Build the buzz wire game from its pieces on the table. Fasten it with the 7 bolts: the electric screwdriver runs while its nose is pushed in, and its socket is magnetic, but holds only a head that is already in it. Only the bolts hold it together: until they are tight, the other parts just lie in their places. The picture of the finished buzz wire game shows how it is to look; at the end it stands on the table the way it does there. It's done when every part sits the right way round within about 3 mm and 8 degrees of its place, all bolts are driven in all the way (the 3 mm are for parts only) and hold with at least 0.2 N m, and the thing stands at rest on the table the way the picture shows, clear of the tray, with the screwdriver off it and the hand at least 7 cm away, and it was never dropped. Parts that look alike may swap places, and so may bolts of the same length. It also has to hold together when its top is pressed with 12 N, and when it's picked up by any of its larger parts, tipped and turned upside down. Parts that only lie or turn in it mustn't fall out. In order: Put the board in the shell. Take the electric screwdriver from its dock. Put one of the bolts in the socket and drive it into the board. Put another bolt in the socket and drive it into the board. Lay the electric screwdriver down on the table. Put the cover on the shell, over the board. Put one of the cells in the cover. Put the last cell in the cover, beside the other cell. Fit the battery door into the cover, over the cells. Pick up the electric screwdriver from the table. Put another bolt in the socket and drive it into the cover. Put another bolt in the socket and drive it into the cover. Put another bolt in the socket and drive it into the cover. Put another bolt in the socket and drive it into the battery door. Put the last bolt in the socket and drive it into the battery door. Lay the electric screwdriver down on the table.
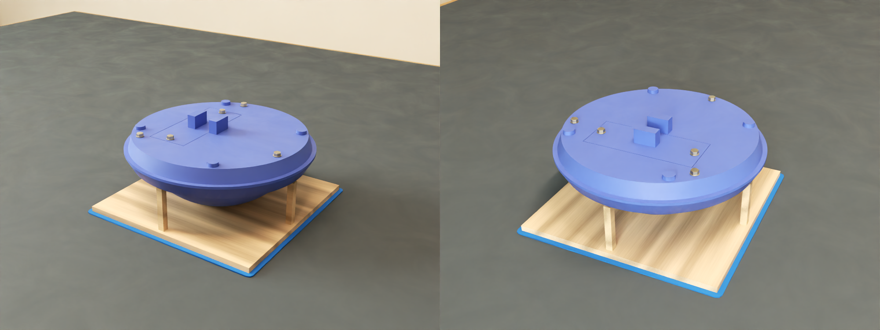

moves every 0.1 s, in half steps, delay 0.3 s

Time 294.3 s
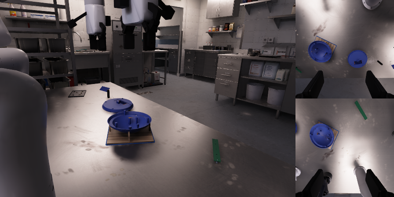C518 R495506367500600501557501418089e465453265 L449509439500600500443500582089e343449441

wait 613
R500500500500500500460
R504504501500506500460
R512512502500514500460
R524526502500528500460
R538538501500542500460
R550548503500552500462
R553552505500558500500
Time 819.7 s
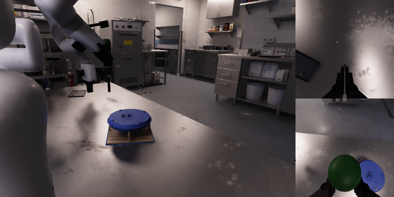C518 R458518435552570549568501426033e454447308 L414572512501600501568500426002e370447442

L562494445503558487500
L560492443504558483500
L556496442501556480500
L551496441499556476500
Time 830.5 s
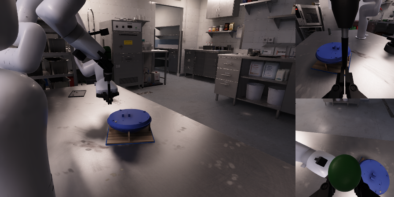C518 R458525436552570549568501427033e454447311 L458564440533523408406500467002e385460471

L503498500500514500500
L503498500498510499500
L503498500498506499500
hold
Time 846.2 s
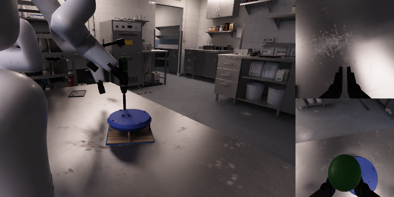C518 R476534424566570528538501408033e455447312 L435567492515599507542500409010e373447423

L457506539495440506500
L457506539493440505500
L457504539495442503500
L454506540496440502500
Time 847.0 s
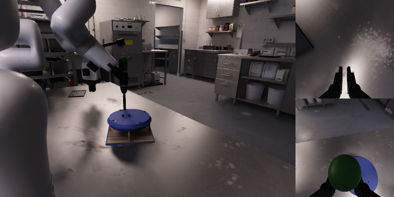C518 R476535424566570528538501408033e455447312 L415570511500600503599501483010e373446437

L460506542497440500500
L460508542497440500500
L464508537498440499500
L465504539498438499500
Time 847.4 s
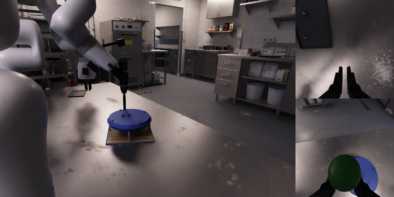C518 R476535424566570528538501408033e455447312 L406571520500600499596501529010e367447447

R500506500 L468504538500440500500e474508528
R500502500 L464504540500440500500
R500498500498496499500 L461504540500440500500
R501496498498492499500 L463502542500440500500
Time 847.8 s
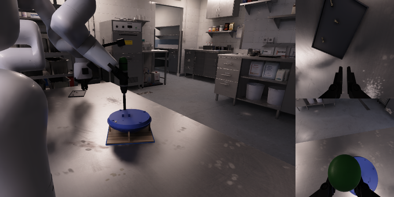C518 R476535424566570528538501408033e455447312 L399572527501600498576500565010e363448452

R501498498499492502500 L465504539500442500500
L465504541500440500500
L468508538500446500500
R498500499498500499500 L470512533502454501500
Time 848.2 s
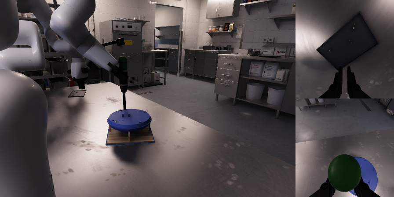C518 R476534424565569530541501409033e455447311 L391573536502600498539501592010e358450458

L482516519502468501500e486510520
L492518509500484500500
L499518502500496500500
R500500500
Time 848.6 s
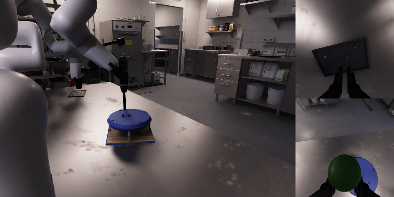C518 R476534424564570531543501410033e455447310 L383575544502600499496501600010e355453464

hold
hold
hold
hold
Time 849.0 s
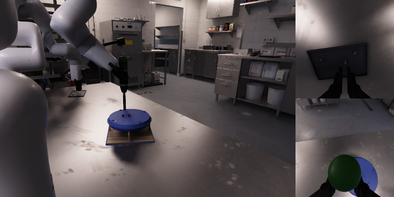C518 R476534424564570531543501410033e455447310 L383578545502600500492501600010e354454466

R500498500
R500494500
R500488500
R500480500
R500474500
R499478502
R500488500
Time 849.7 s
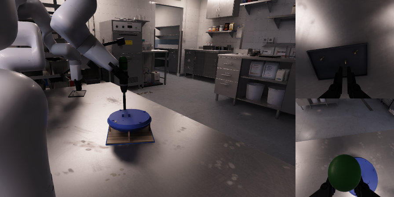C518 R476534424564570531543501410033e455447310 L383578545502600500492500600010e354454466

hold
hold
R500496500
hold
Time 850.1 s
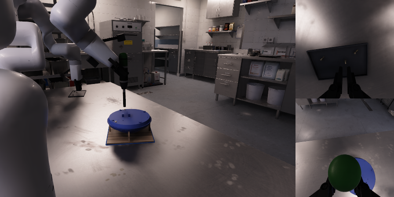C518 R476530423564570531543500410033e455447309 L383578545502600500492500600010e354454466

hold
hold
hold
hold
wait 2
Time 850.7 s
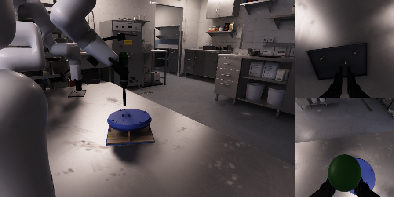C518 R476530424564570531543501410033e455447308 L383578545502600500492500600010e354454466

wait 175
L500502500500498500500
L500506503500494500500
L500508503500490500500
L499510502500490500500
L499510502500492500500
L497510500500494500500
L500508503
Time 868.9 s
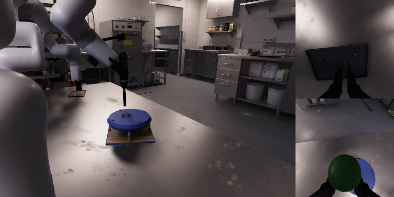C518 R476530424564570531543501410033e455447308 L383579545502600500488501599010e354455467

L500512500
L500510500
L499504502
L499504502
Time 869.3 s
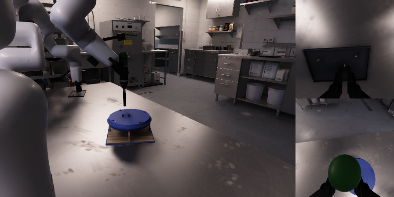C518 R476530424564570531543501410033e455447308 L383581546502600500484500599010e354456468

hold
L500504500
hold
L500500500
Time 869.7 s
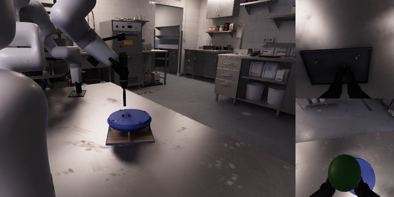C518 R476530424564570531543501410033e455447308 L382583546502600500484500599010e354456470

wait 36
L501502498
L501504498
hold
hold
L501504498500500500495
L501504498500500500495
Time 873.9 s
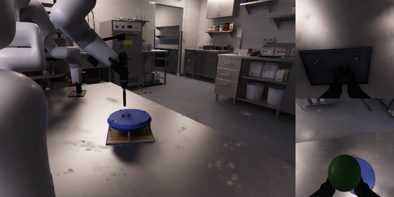C518 R476530424564570531543501410033e455447308 L382583546502600500484500599010e354457470

L501504498500500500495
hold
hold
hold
hold
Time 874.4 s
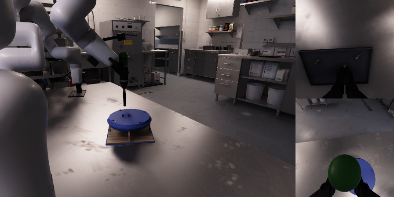C518 R476530424564570531543501410033e455447308 L383583546502600500484500599003e354457470

hold
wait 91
R495494503500498500500 L500494500
R485488508500492500500 L500478500
R468476520500486500500 L504466495500508500500
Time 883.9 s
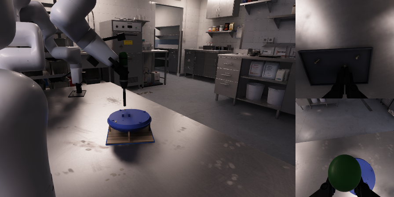C518 R476530424564570531543501410033e455447308 L383583546502600500484500599002e354457470

R452462533500478500500 L512462486500520500500
R444456539500474500500 L520474473498536499500
R445456538500474500500 L530486467500552500500
R452464533500476500500 L532496462500560500500
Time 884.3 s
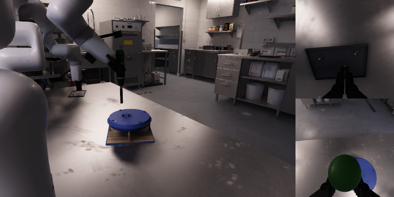C518 R471526427562570536550500413033e455447308 L383578545502600500488500599002e355455467

R461472528501482498500 L535496461500564500500
R476490516500488500500 L529496462500562500500e505492481
R489504507 L533498460498562499500
R499508502 L533498460500562500500
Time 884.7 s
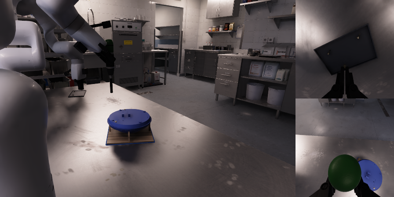C518 R460518434554570546565500424033e454447308 L390575537502600499528500596002e357452461

L535496461500560500500
R500500500 L535498459499560502500
L535496461500562500500
L538496461502562501500
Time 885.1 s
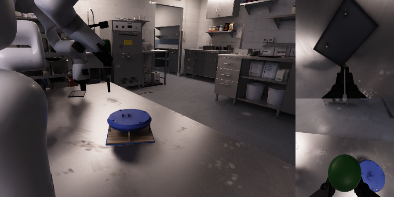C518 R458518436552570548568500426033e454447309 L397575529501600499568500573002e359450456

L535494464503562500500
L538496461503562500500
L535496464503560500500
L539496465503560500500
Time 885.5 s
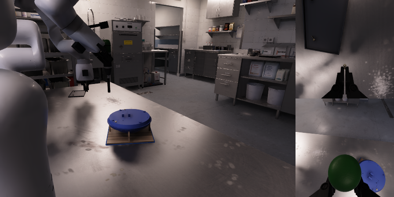C518 R458519436552570548568500426033e454447309 L405574521500600499594501534002e364448451

L538496467504562501500
L541496464506564499500e533500454
L538496464504560498500
L538498464505560497500
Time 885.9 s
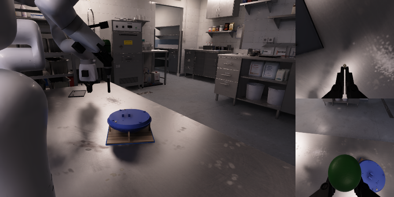C518 R458519436552570548567500426033e454447309 L413573513500600501599501488002e370447443

L539498462505562497500
L539498462504562495500
L541496466505562494500
L538496467505560494500
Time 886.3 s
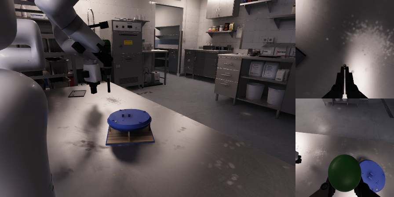C518 R458518436552570548567500426033e454447309 L422572503503600505579501439002e376447432

L541496464504560493500
L539498465502560491500
L538500461503562490500
L536498463502560486500
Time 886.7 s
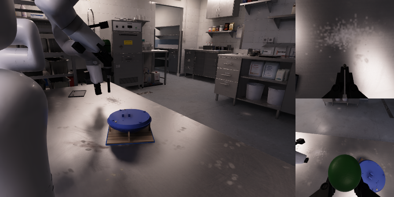C518 R458518436552570548567500426033e454447309 L430571497509599506548501412002e375447429

L538498464501560483500
L534498466500556482500
L532496462497558479500
L531494463494558476500
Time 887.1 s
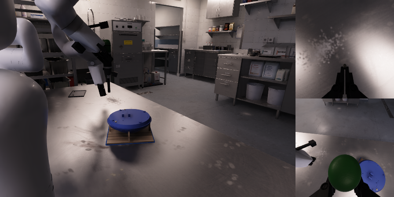C518 R458519436552570548568500426033e454447309 L439571489520598501504500400002e374446428

L530496460491556477500
L528496461486554476500
L528496461483556473500
L525496461479554475500
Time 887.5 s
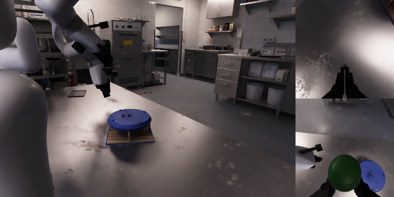C518 R458519436552570548568500426033e454447309 L446570480533593486461500408002e372446431

L525496458477552478500
L520496460474552478500
L518496460468552479500e508526600
L516494462466550482500
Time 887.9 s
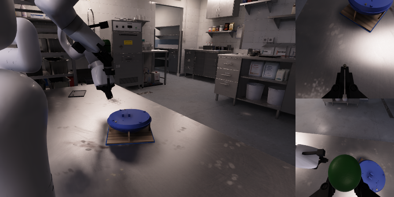C518 R458518436552570548568500426033e454447309 L453569470538581456424500435002e374447443

L519492459463550485500
L519492461464550491500
L517494464462550492500
L515494463463552495500
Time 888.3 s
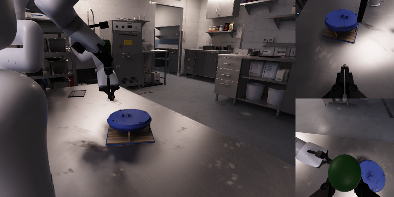C518 R458518436552570548568500426033e454447309 L456568462528565429407500463002e376452459

L512496463462552499500
L515494463462552505500
L515496463462550508500
L509498458470544508500
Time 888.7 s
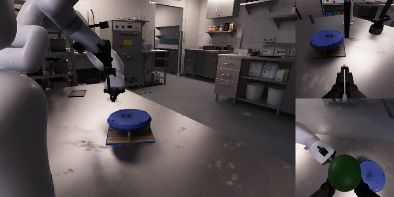C518 R458518436552570548568500426033e454447309 L460566454500541409400501500002e384467480

L497500453478532508500
L494496454485520506500
L491498464495510503500
L493498481
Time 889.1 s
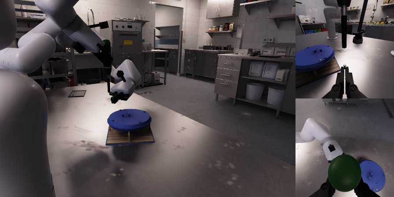C518 R458518436552570548568500426033e454447309 L462565444465516408406500535002e401491489

hold
hold
L502500501500500500500
hold
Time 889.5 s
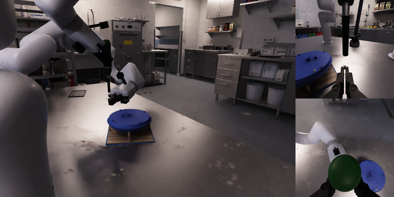C518 R458518436552570548567500426033e454447309 L460565438461513409408500539002e403491488

L500500500
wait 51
R500502500
R501512498
R501520498
R501520498
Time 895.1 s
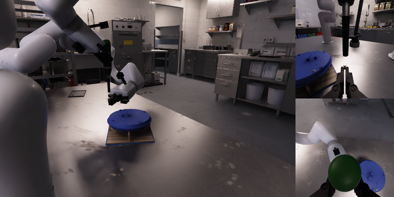C518 R458518436552570548568500426033e454447309 L460565439461513409408500539002e403492488

R498514499
R498510499 L500498500
R500508500
R500504500
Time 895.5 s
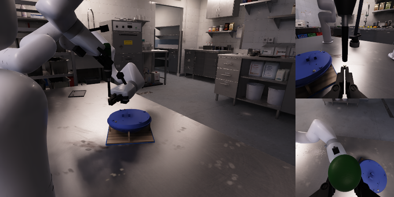C518 R458523436552570548567500426033e454447310 L460565439461513409408500539002e403492488

R501504498
hold
hold
R500500500
